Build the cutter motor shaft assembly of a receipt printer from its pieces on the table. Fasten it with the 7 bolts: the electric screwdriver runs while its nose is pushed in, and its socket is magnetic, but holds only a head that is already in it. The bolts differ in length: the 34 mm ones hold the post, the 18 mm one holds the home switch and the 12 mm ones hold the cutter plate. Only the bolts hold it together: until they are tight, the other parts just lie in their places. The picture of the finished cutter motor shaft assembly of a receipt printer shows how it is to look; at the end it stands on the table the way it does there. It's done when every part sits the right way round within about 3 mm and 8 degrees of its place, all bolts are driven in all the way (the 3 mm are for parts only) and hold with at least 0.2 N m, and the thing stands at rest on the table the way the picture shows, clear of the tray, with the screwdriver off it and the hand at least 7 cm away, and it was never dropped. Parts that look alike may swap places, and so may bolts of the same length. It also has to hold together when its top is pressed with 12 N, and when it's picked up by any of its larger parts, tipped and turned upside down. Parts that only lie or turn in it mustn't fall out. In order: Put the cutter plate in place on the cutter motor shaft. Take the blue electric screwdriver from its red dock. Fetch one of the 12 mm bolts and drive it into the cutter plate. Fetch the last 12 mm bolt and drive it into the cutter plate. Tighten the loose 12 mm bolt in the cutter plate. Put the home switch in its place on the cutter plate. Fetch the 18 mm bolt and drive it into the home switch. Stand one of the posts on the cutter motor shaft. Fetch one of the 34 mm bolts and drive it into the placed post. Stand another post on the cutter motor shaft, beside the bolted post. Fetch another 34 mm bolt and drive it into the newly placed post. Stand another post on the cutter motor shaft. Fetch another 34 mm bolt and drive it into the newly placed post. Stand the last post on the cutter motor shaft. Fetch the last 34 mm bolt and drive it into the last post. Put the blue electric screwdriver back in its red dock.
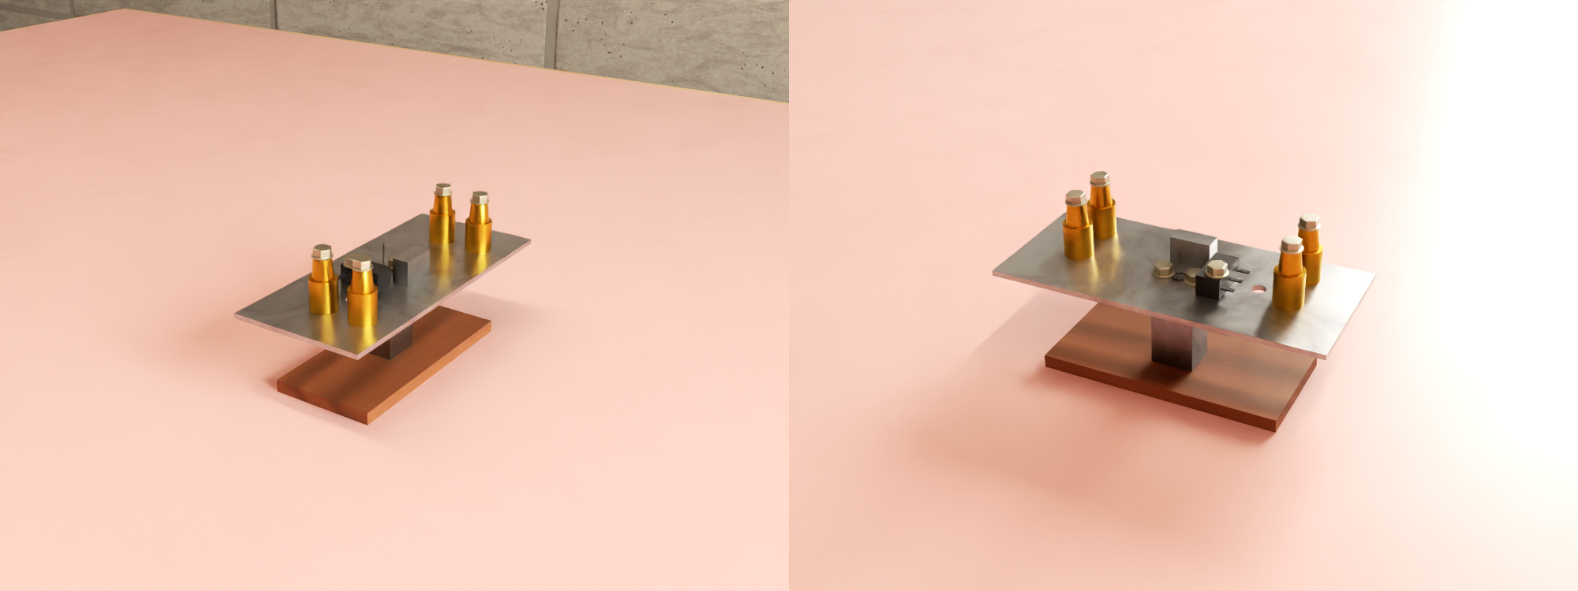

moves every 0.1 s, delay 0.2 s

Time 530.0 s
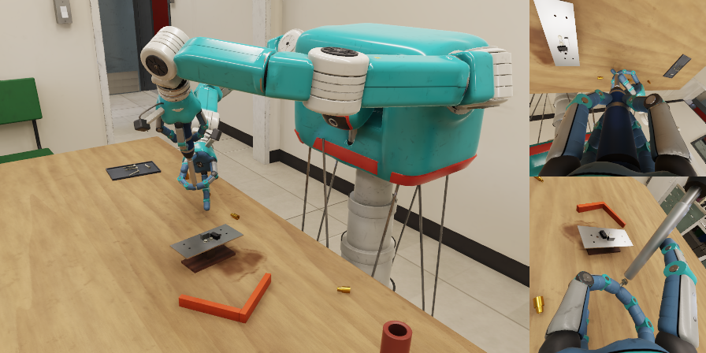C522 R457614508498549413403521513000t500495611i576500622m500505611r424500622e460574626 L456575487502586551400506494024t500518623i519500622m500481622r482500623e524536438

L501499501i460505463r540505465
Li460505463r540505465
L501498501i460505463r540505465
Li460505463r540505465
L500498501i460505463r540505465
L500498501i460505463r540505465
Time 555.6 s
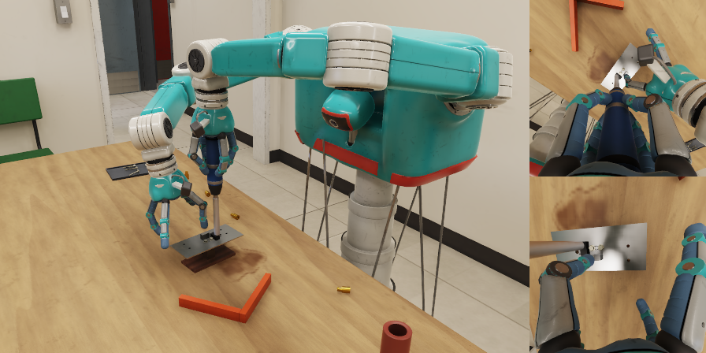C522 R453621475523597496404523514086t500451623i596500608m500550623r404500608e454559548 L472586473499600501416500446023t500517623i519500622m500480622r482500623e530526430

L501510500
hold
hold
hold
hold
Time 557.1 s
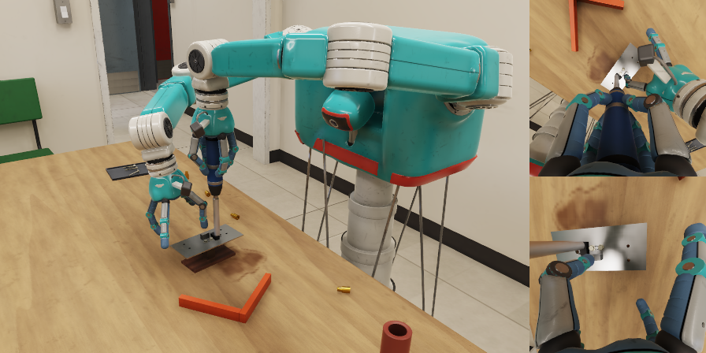C522 R453621475523597496404523514086t500451623i596500608m500550623r404500608e454559548 L472587473499600501416500446023t500517623i519500622m500480622r482500623e530526430

L501502500
L501498500
L500497500
L501501500
L501508501
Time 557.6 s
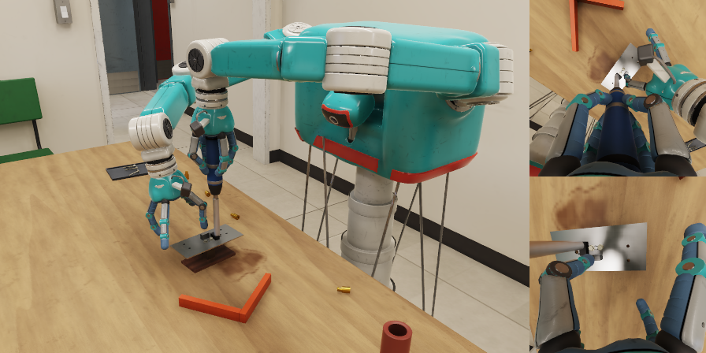C522 R453621475523597496404523514086t500451623i596500608m500550623r404500608e454558547 L472586473500600501416500446024t500517623i519500622m500480622r482500623e530527429

L500513500
L500511500
L501509500
L501504500
L501500500
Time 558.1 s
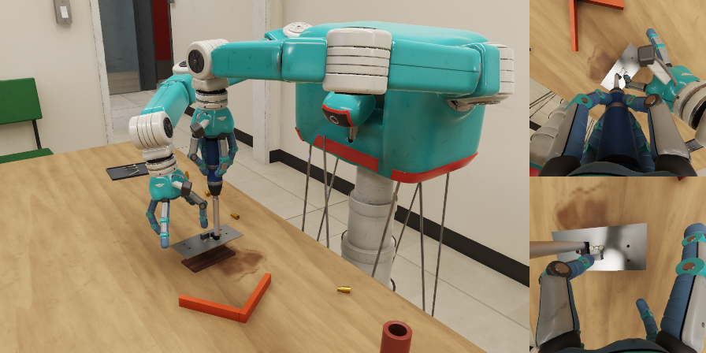C522 R453621475523597496404523514086t500451623i596500608m500550623r404500608e454558548 L472587473499600501416500446024t500517623i519500622m500480622r482500623e530527429

L501499501
hold
hold
hold
hold
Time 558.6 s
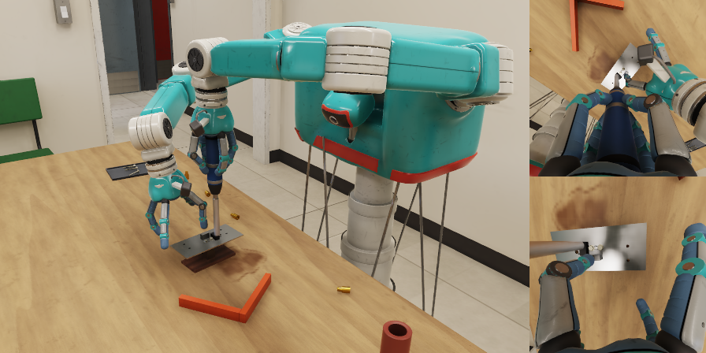C522 R453621475523597496404523514086t500451623i596500608m500550623r404500608e454558548 L472586473500600501416500446024t500517623i519500622m500480622r482500623e530527429

R501500501
R501504501
R502508500
R502509500
R501507501 L501500500
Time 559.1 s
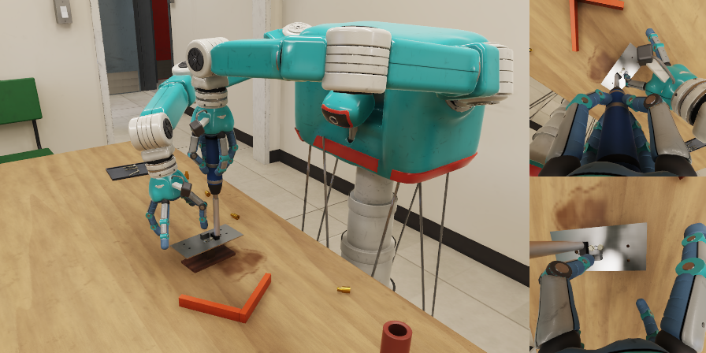C522 R453622475523597496404523514086t500451623i596500608m500550623r404500608e454558548 L472586473500600501416500446024t500517623i519500622m500480622r482500623e530527429

R501505501 L501493501
R501504500 L500487501
R502504500t500501501 L500483500
L501485499
R502504501501500501500
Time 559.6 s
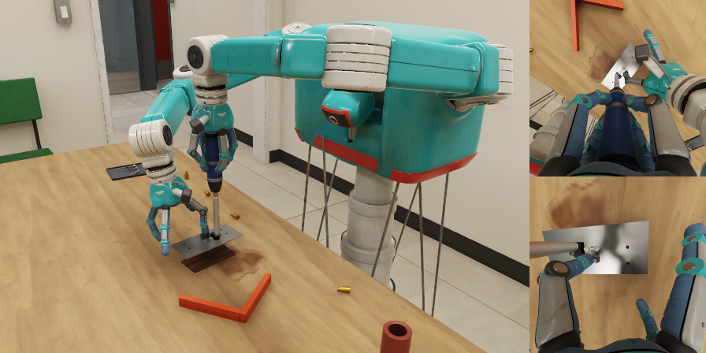C522 R453625475524597496404524514087t500449622i596500608m500550623r404500608e455560547 L472584473500600501416500446024t500517623i519500622m500480622r482500623e530526429

Rt500501501
hold
Rt500502501
hold
hold
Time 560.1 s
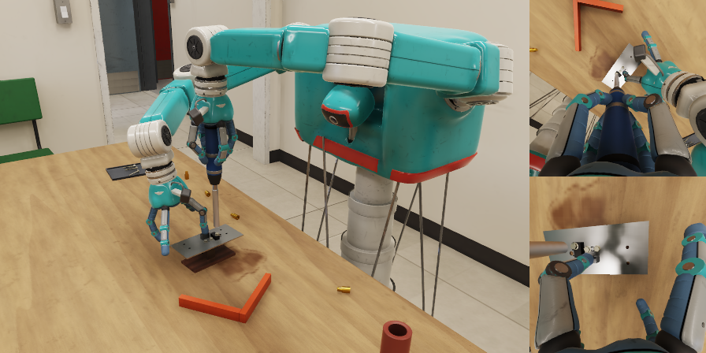C522 R453625475525597496404525514087t500449623i596500608m500550623r404500608e455560547 L472581473500600501416500446024t500517623i519500622m500480622r482500623e531524429

Rt500502501
hold
hold
hold
hold
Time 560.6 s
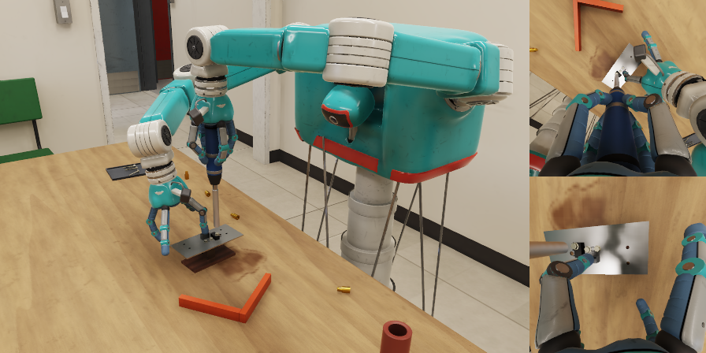C522 R453625475525597496404525514086t500450623i596500608m500550623r404500608e455560547 L472581473500600501416500446024t500517623i519500622m500480622r482500623e531524429

Rt500502500
hold
Rt500503500
hold
hold
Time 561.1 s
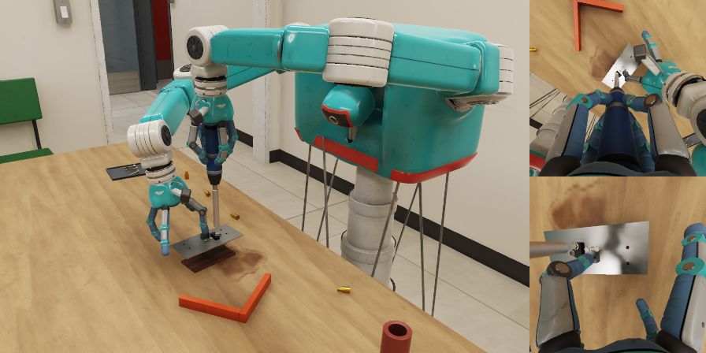C522 R453625475525597496404525514086t500450623i596500608m500550623r404500608e455560547 L472581473500600501416500446024t500517623i519500622m500480622r482500623e531524429

hold
hold
Rt500503501
hold
hold
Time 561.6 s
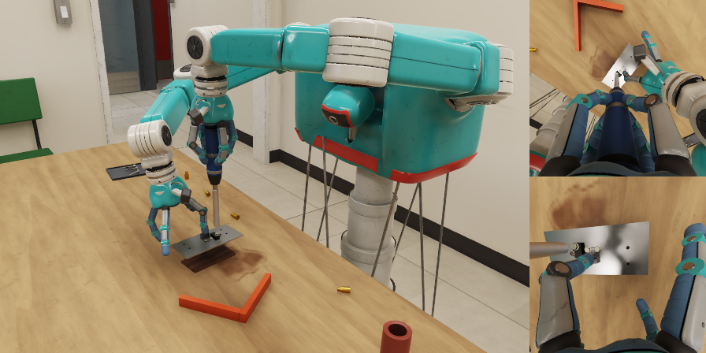C522 R453625475525597496404525514086t500450623i596500608m500550623r404500608e455560547 L472581473500600501416500446024t500517623i519500622m500480622r482500623e531524429

hold
hold
hold
hold
hold
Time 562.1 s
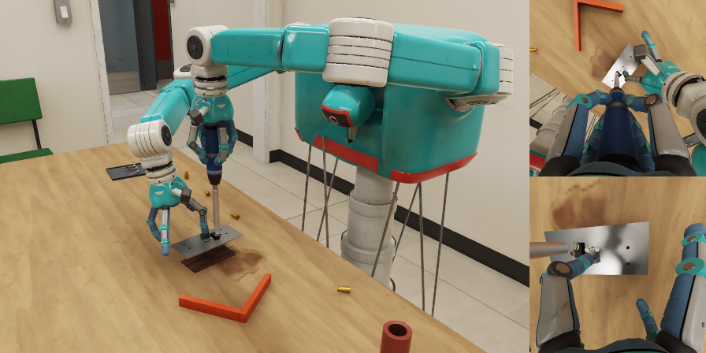C522 R453625475525597496404525514086t500450623i596500608m500550623r404500608e455560547 L472581473500600501416500446024t500517623i519500622m500480622r482500623e531524429

hold
hold
hold
hold
hold
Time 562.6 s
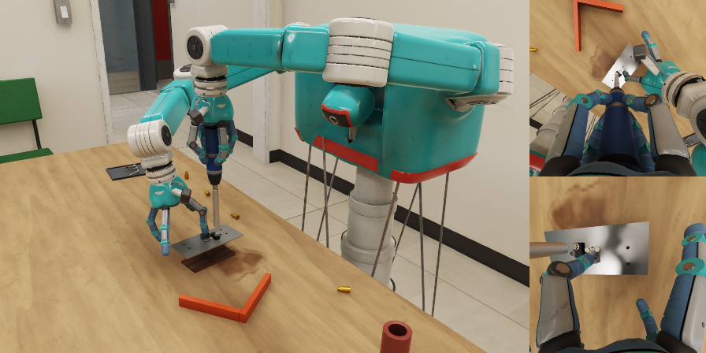C522 R453625475525597496404525514086t500450623i596500608m500550623r404500608e455560547 L472581473500600501416500446024t500517623i519500622m500480622r482500623e531524429

hold
hold
hold
R501503501
R501500501t500503500
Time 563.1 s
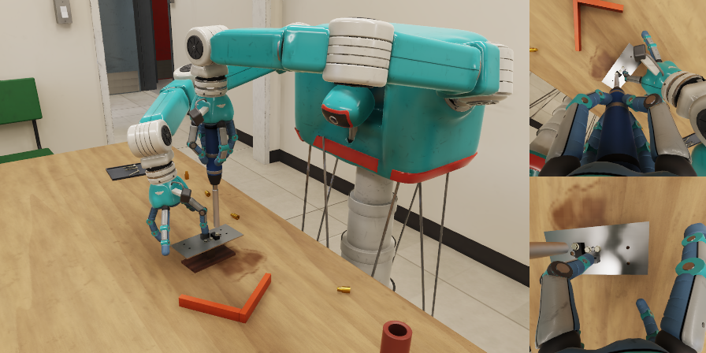C522 R453625475525597496404525514086t500450623i596500608m500550623r404500608e455560547 L472581473500600501416500446024t500517623i519500622m500480622r482500623e531524429

R501495500
R501488500
R501482501t500501500 L502496500
R501480504t500498500 L507495494
R501482510500500501500t500503500m500495500 L513493485
